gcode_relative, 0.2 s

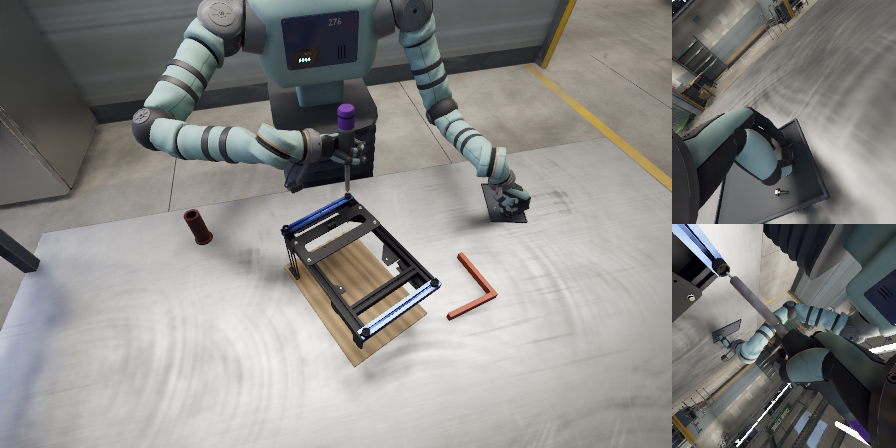R 450 35 278, 48 86 -17, -87 45 -19, 0, tips 31 55 85, 16 29 61, 4 27 61. L 469 447 1, 14 -1 -99, -9 -100 0, 0, tips 15 -32 90, 16 -47 91, 5 -36 56. Base. Camera 993 -133 744, -63 10 -77, 20 98 -4

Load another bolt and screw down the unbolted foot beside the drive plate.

T2 G91 G1 X-0.2 Y-0.2 Z0.4 A0.0 B0.0 C0.0 S0.6
